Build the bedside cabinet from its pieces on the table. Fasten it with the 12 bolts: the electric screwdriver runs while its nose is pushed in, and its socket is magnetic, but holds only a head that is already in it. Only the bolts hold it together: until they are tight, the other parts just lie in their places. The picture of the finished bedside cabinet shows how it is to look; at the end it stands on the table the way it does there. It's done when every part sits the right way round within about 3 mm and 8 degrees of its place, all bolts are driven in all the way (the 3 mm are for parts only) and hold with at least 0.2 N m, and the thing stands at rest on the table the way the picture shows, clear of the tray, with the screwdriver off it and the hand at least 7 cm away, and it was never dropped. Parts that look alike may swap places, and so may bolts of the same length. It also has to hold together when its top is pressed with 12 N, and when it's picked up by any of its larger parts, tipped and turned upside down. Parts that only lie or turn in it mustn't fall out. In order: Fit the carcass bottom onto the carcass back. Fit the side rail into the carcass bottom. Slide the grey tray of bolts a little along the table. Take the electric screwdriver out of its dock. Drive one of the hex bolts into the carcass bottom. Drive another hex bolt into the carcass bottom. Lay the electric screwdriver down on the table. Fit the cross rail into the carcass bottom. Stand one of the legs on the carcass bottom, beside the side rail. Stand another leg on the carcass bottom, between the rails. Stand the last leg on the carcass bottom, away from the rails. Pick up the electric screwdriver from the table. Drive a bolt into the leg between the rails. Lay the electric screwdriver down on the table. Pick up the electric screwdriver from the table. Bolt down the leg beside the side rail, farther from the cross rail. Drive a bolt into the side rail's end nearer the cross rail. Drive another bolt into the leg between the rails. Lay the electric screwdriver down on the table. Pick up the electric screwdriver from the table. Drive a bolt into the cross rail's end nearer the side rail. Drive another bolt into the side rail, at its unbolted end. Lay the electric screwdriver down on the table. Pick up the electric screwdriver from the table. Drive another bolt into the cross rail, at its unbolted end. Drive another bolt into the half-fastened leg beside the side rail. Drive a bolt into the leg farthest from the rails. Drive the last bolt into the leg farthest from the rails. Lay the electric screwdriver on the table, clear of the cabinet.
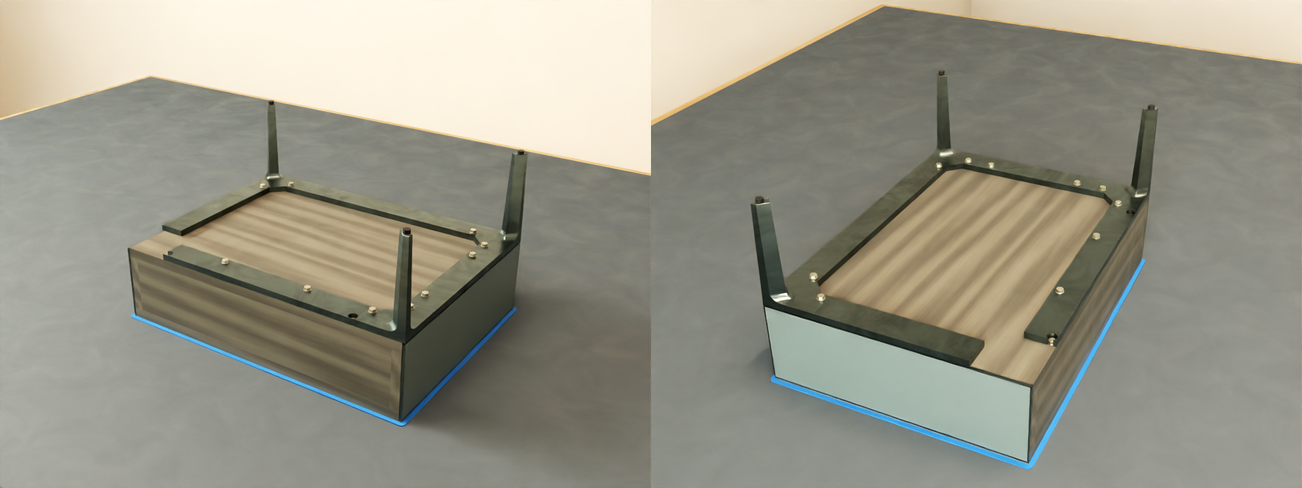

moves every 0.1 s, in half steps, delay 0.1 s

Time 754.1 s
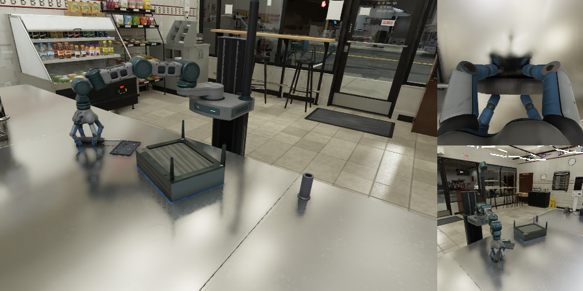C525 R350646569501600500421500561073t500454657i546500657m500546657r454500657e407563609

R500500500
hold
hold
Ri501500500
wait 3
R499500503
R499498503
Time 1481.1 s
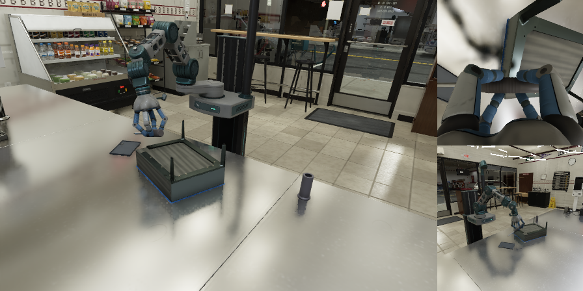C525 R441614530524595478503477403043t500468656i531500656m500530656r470500655e442521606

R560470450500486500500t501516493i465505480m508467481r527505486
R565476447500486500500t501516494i465505480m508467482r527505486
R566482449500486500500t501516494i465505480m508467482r527505486
R564484453500486500500t501516493i465505480m508467481r527505486e527526460
R553490458500486500500t501516493i465505480m508467481r527505486
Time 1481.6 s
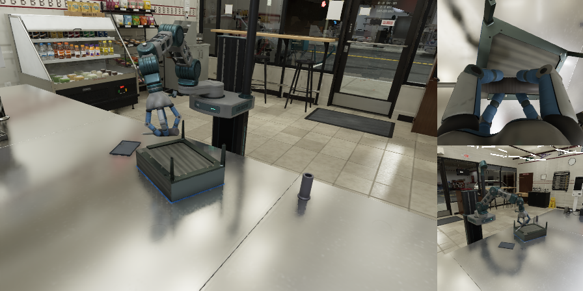C525 R457609517526595482516477404043t500468656i531500656m500530656r470500655e450525595

R542496463499488498500t501516493i465505480m508467481r527505486
R531500473499492498500t501516493i465505480m508467481r527505486
R521500483t501516494i465505480m508467482r527505486
R510498493498498501500t501516494i465505480m508467482r527505486
Rt501516493i465505480m508467481r527505486
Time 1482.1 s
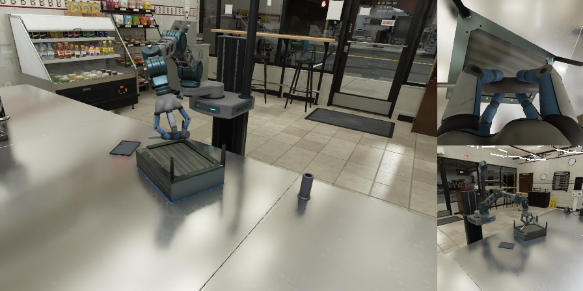C525 R465609510528595484522477405043t500468656i531500656m500530656r470500655e453529588

R500496500t501516493i465505480m508467481r527505486
Rt501516493i465505480m508467481r527505486
R500498500t501516494i465505480m508467482r527505486
Rt501516494i465505480m508467482r527505486 B499500502
R506498499t501516493i465505480m508467481r528505486 B495500507
R521498496500496500500t501516493i465505480m508467482r527505486 B489500516
